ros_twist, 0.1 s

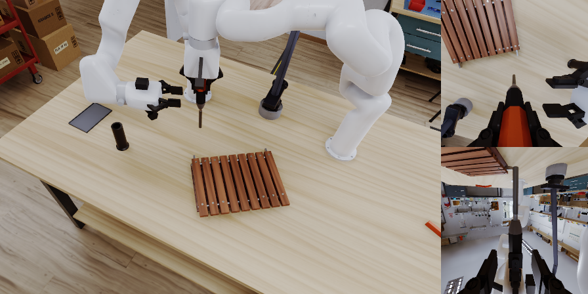R 355 -261 248, -40 91 1, -92 -40 0, 52. L 319 -185 301, -1 -1 -100, 40 -92 0, 30. Camera 958 134 887, -59 -21 -78, -42 90 8

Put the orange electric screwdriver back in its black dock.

right_twist: {linear: {x: -0.020, y: 0.032, z: -0.001}, angular: {x: 0.00, y: 0.00, z: 0.00}}
right_gripper: {position: 0.052}
left_twist: {linear: {x: -0.003, y: -0.003, z: 0.001}, angular: {x: 0.00, y: 0.00, z: 0.00}}
left_gripper: {position: 0.000}
